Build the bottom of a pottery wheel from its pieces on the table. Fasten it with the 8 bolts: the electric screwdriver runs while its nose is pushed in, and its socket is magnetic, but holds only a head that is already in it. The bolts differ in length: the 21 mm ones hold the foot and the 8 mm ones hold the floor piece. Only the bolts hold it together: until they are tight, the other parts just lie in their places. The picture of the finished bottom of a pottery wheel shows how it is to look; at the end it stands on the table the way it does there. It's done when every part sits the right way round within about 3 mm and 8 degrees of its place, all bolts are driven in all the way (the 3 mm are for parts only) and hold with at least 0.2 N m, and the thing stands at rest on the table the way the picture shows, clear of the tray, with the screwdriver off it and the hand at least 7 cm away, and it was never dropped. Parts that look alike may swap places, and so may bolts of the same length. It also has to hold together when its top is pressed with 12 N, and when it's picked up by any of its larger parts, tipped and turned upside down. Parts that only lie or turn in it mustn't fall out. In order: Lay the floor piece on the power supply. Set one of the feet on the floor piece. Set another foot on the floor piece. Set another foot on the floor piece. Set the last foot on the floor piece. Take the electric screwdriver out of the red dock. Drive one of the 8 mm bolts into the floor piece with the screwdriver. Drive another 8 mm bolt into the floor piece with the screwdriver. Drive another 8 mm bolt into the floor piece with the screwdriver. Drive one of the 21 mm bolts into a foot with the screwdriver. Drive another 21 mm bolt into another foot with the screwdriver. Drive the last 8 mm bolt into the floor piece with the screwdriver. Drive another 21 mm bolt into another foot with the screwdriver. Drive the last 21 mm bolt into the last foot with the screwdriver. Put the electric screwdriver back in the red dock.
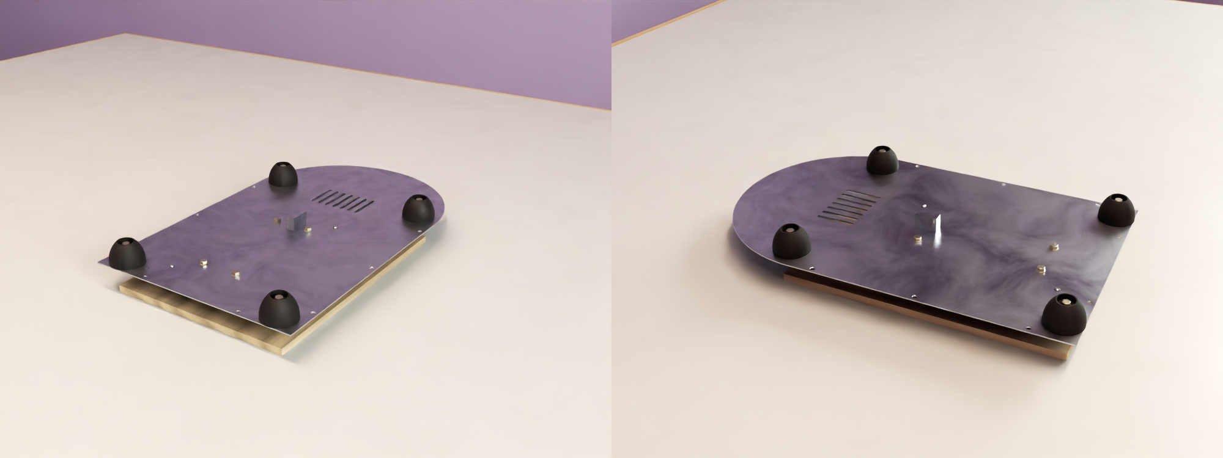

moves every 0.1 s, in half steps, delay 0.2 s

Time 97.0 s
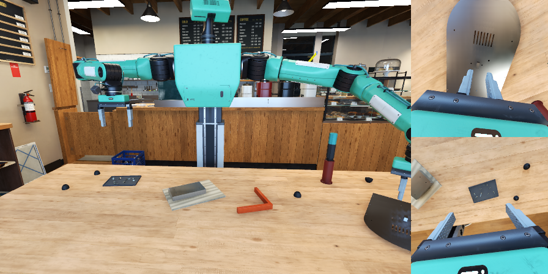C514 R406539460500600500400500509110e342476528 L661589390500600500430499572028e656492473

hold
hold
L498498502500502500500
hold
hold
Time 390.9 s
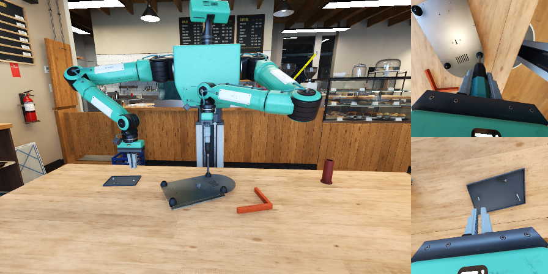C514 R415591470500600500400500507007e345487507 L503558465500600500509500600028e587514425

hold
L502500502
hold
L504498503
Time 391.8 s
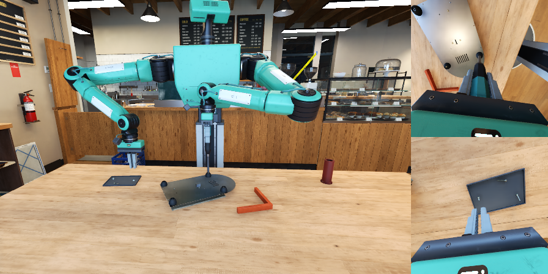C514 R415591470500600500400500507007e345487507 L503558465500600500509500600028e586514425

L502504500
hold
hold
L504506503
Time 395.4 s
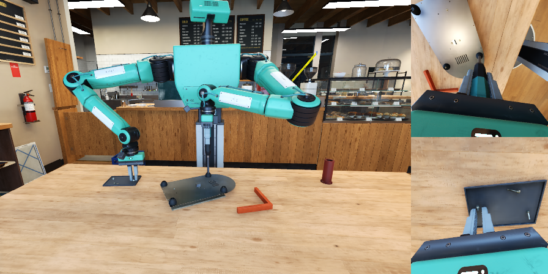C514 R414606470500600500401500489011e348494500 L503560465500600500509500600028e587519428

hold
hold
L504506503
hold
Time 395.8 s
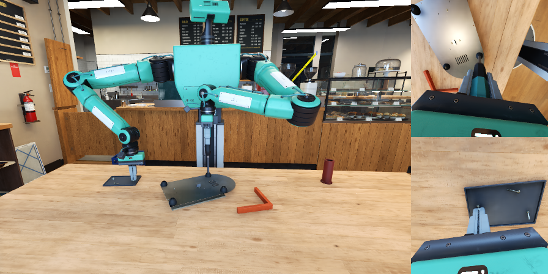C514 R414606469500600500401500489001e348494500 L503560465500600500509500600028e587519428

hold
hold
hold
hold
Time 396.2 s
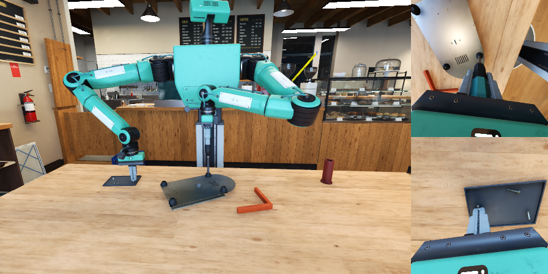C514 R414606469500600500401500489002e348494500 L503560465500600500509500600028e587519428

L502506502
hold
hold
hold
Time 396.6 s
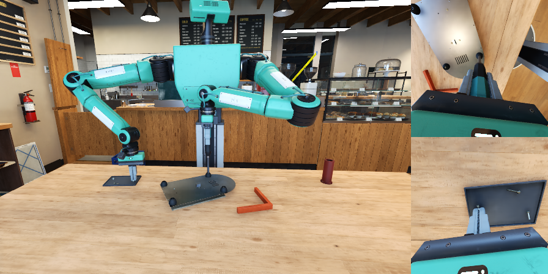C514 R414606469500600500401500489002e348494500 L503560465500600500508500600028e587519428

hold
hold
hold
L504506503
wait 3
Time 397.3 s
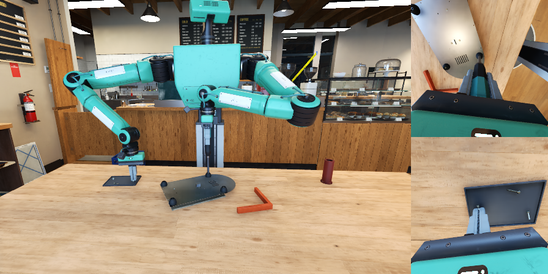C514 R414606469500600500401500489002e348494500 L503560465500600500509500600028e587519428

hold
hold
hold
hold
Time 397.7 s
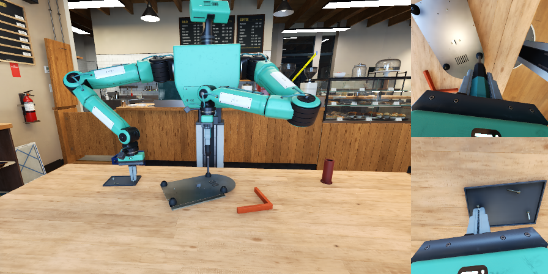C514 R414606469500600500401500489002e348494500 L503560465500600500509500600028e587519428

hold
Le501512506
hold
hold
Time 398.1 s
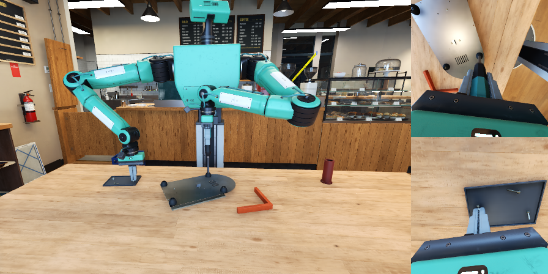C514 R414606469500600500401500489002e348494500 L503560465500600500509500600028e587520428

hold
hold
hold
hold
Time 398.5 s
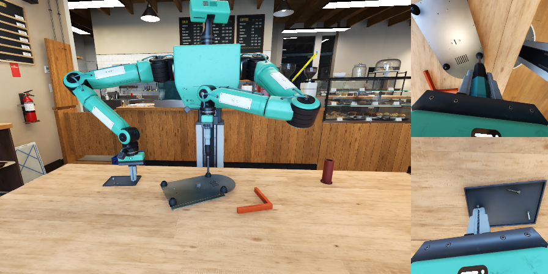C514 R414606469500600500401500489002e348494500 L503560465500600500509500600028e587520428

hold
hold
R502498502
R502494502 L502502502
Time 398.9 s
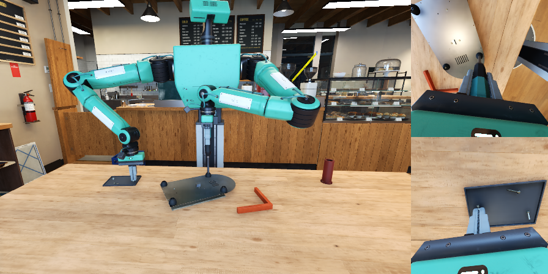C514 R414606469500600500401500489002e348494500 L503560465500600500509500600028e587520428

R504486503 L502498502
R506470499 L504492503e499488494
R509458496500504500500 L504486503e498474487
R515460489500526498500 L504478503e496458481
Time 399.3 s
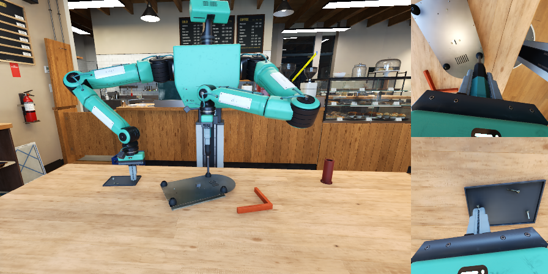C514 R415604470500600500401500489002e347493501 L503560465500600501509499600028e587519428

R522470480501550494500 L504466501500500500500
R532484472504568493500 L504464493497506504500
R537492467506576493500e511514466 L504470482496514509500
R540496463507578493500 L504482470493524515500e543476501
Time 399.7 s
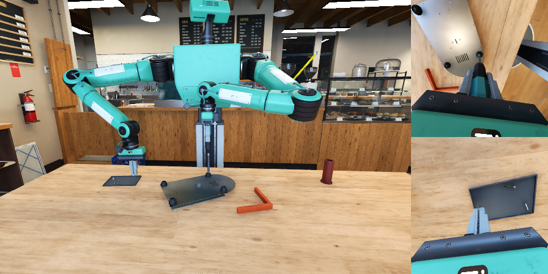C514 R417598467502600500400502507002e347491501 L504556465500600501509499600028e586514425

R539496461507576493500 L504494462489534522500
R539496461509576494500 L503500458487540526500
R538498465511578494500 L505506456485540525500e578504528
R538496465511578494500 L506506452481540523500
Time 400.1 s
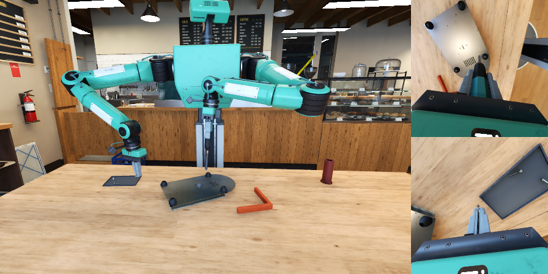C514 R426597458509600503423505564002e351495493 L504552458487599496528507596028e598509426

R537498467513576495500 L506508450479538522500
R540496465513576495500 L506508450477538522500
R540498465515578495500 L508508453475538521500
R538496465517578495500e520518471 L508506453473538521500
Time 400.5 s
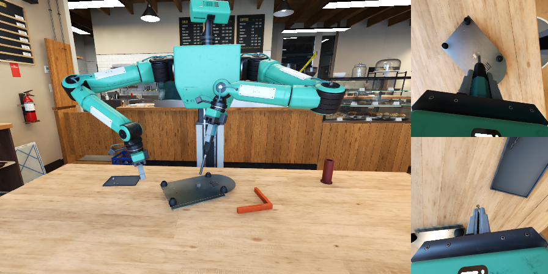C514 R433596451515599506469499595002e354500488 L504554448469595490551526582028e613508433

R538496465517576495500 L506506452473536521500
R538494465519576498500 L505506454471534521500
R539494467521576498500 L505506456469534520500
R538492465521576498500 L506504458470530518500
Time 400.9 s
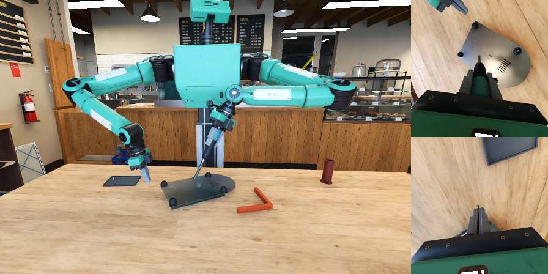C514 R440596444522597507517489598002e356503484 L505556439454587484564545562028e623506438

R538496463523574499500e524518470 L505504464472526515500
R538496463525574499500 L504502470477520512500
R540496463525574499500 L503502476482514509500
R540498465527576499500 L503502486489510506500
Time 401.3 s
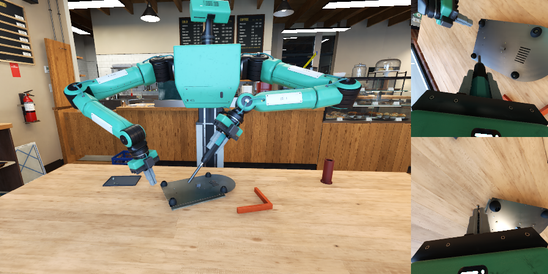C514 R448595436528596509564474572002e361507479 L506557430439577479568564536028e632505445

R538498465529574500500 L501500494493506505500
R535498466529572500500e529516469 L500496498
R536496464529572500500
R538494465533572501500
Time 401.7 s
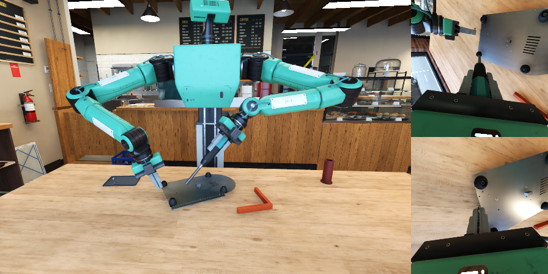C514 R456595428534593512591464523002e366512473 L506558426434572477568570524028e634504447

R537494467535572501500 L502498502
R538494465534570503500 L502498502
R536494464534570503500
R538494463536570503500
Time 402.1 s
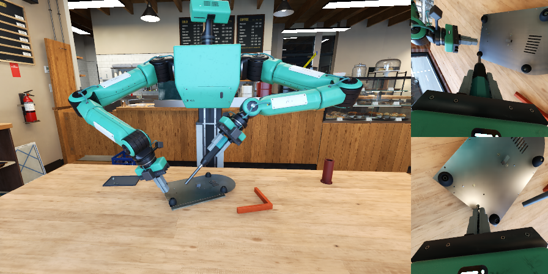C514 R464594421540590514588466467002e372515468 L506558425434571477567570524028e634504447

R538494465538570504500
R539492467540570504500
R536488475536562503500e530502473
R533482486524540503500
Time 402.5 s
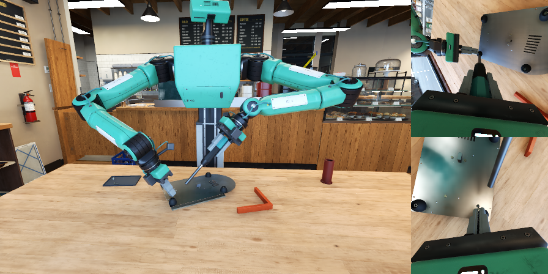C514 R472593412546587516555486417002e381519461 L507558425434572477567570524028e634504447

R529478496510518500500
R518482500
R510488502
hold
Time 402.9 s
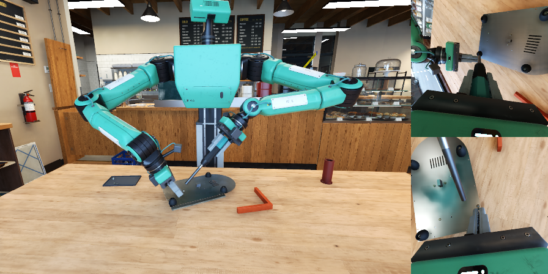C514 R479590409549585517533500406002e383518458 L507558425434571477567570524028e634504447

hold
hold
hold
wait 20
R499498504
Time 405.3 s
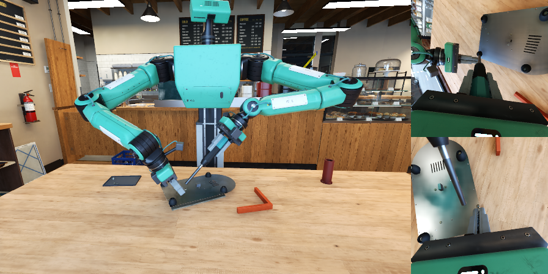C514 R480589409550585517533499406002e384518458 L507558425434571477567570524028e634504447

R498496508
R497496516
R495496524
R494496529
R494496527
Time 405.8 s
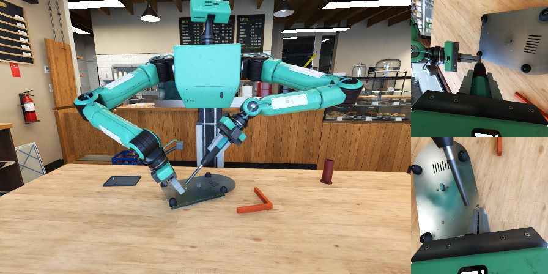C514 R480589411550585517533499406002e383517458 L507558425434571477567570524028e634504447

R496498522
R496498511
R497496505
hold
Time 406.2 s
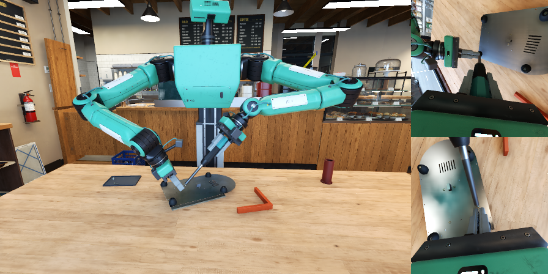C514 R478589415550585517533499405002e380517461 L507558426434571477567570524028e634504447

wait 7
R502500502
hold
R504498503
R504496503
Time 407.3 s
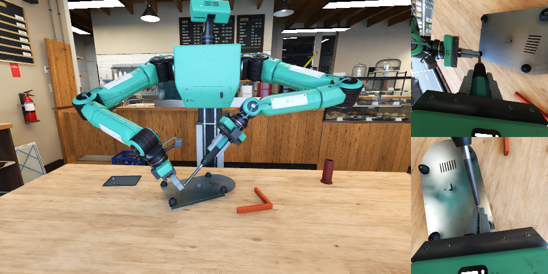C514 R478588416550585517533499406002e380517461 L507558426434572477567570524028e634504447

R504494503
R504494503
R505494503
R505494503
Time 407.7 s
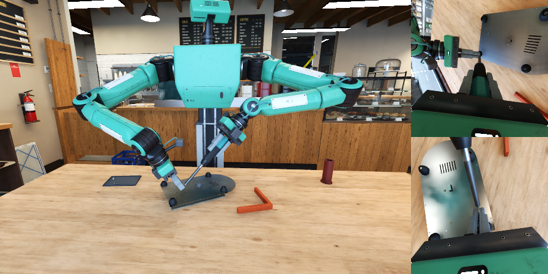C514 R479588416550585517533499405002e380517461 L507558426434571477567570524028e634504447

R500498502 L500498502
hold
hold
hold
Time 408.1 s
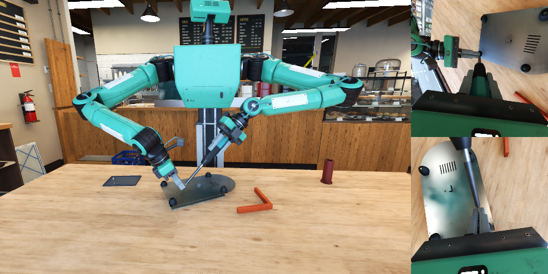C514 R479588416549585517533499406002e380517461 L507558426434572477567570524028e635504447

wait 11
L498498502
L498498502511486504500
L498498502533466511500
L500498502545452517500
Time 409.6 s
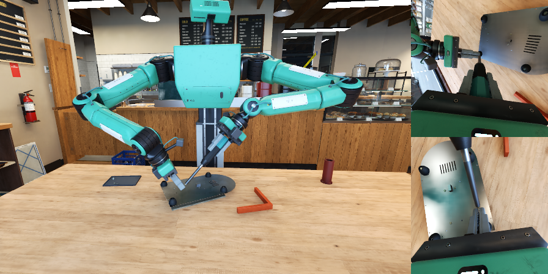C514 R479588416550585517533499405002e380517461 L507558425434572477566570528028e634505447

L500500502549446518500
L499500504549446518500
L497498504549446518500
L498498502549446518500
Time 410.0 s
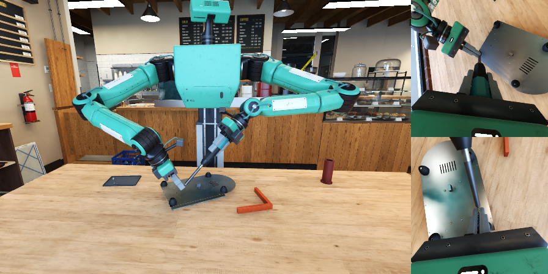C514 R479588416549585517533499406002e380517461 L507558425434571477543561566028e635510450

L498498502549448518500
L500500502549448518500
L499498504550448516500
L497500504533466511500
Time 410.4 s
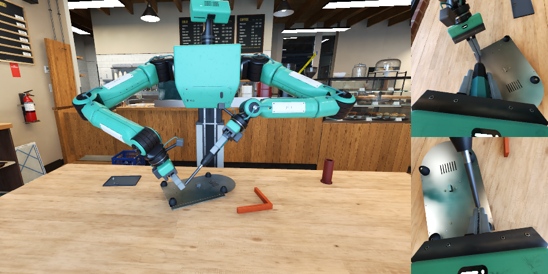C514 R479588416550585517533500406001e380517461 L507558425434571477500531595028e634519455

R500500502 L497500504504496501500
R500498502 L498500502491512496500
hold
hold
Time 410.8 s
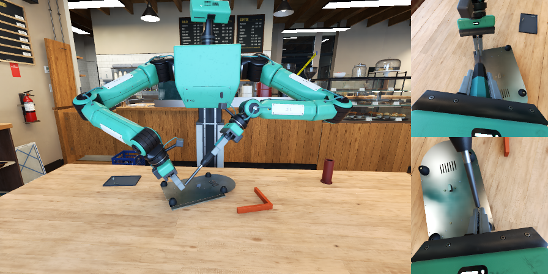C514 R479588416550585517533499406002e380517461 L506559425434571477488521597028e634521457

R502496502 L499498504498502500500
hold
hold
hold
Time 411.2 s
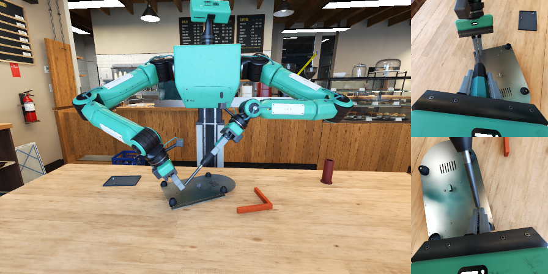C514 R479588416549585517533499405002e380517461 L506558425434571477491523597028e634520456

Le493526513
hold
hold
hold
hold
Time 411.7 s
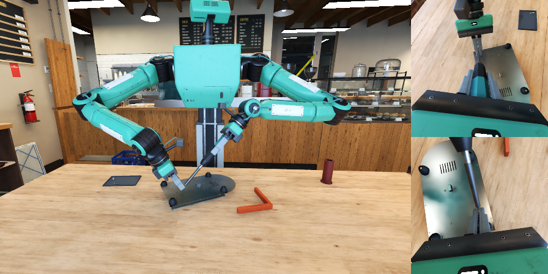C514 R479588416549585517533500406002e380517461 L506558425434572477491523597028e633524458

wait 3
R502498502500500500515
R502498502500500500512
hold
hold
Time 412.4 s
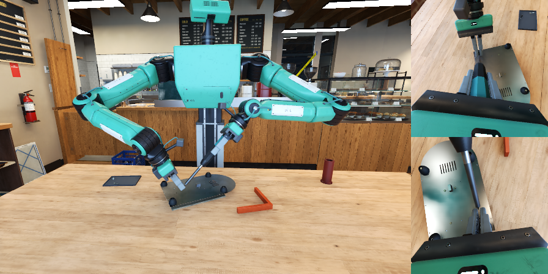C514 R479588416549585517533500406015e380517461 L506559426434572477491522597028e633524458

hold
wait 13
R498500502 L502496502
R494504501500500500495 L504494503
R487508502496494499500 L505490503
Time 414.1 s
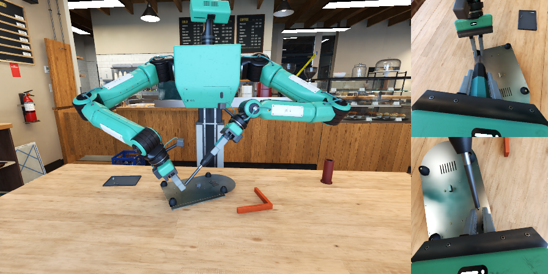C514 R479588416549585517533500406014e380517461 L506559425434572477491522597028e633524458

R478510506492484498500 L509488506
R466510516484464499500 L511482508
R456506524474442499500 L511478508
R451502529468430496500 L493478507502500490500
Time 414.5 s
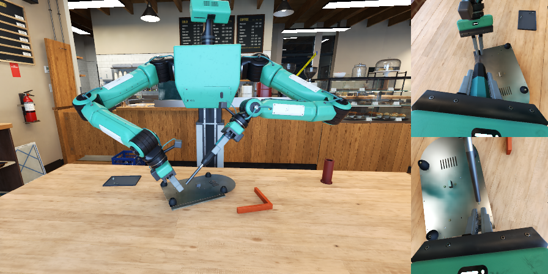C514 R476590416549586518540496408007e378517462 L508557426434572477491522597028e635522459

R448500532468426496500 L469486504507502477500
R448500534471426494500 L446490503508502469500
R446500534473424494500 L438492502509504467500
R446500534475424493500 L438492504509504467500
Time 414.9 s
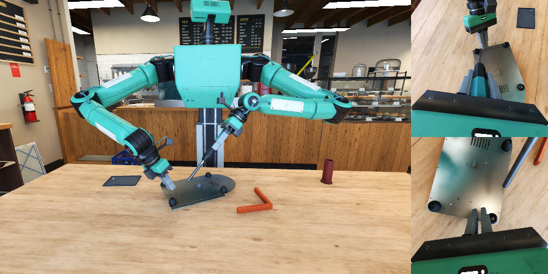C514 R467591421542588520574480436007e374515466 L506554427440577479493521598028e630522453

R448500534475424491500 L442492504508504469500
R448500534477424491500e478480518 L443490507508502471500
R450500535479424492500 L443490507508504471500
R450498533482422490500 L444488505510504469500
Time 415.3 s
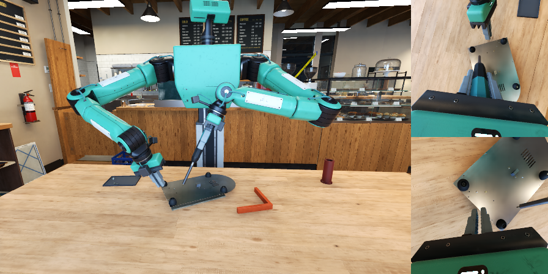C514 R456591428534591524594468488007e369512470 L494554427460590486500515599028e607521436

R450498533482422490500 L444490503510504469500
R451498531484422489500 L446494503510504469500
R452498533486422489500 L448500504511504467500
R452498533486422487500 L456508505508504473500
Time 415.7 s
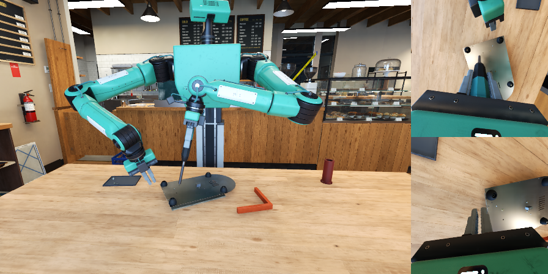C514 R445591434526592528582464544007e364508475 L482552427481598494505507600028e583516425

R452498533489422485500 L469514504504502482500
R452498533491422486500e485482515 L483520505
R453498531493422486500 L493520503
R451498531495422485500 L499520504
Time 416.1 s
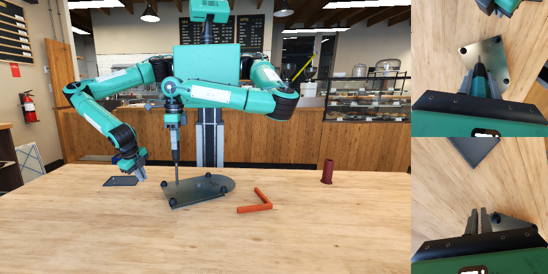C514 R435592441518593531542464583007e359505480 L472554428500600500508500600028e564512423

R451498531497422485500 L499514504
R448498532497422485500 L502510502500500500500
R450498535499422484500 L502504502
R452498535502422482500 L504500501
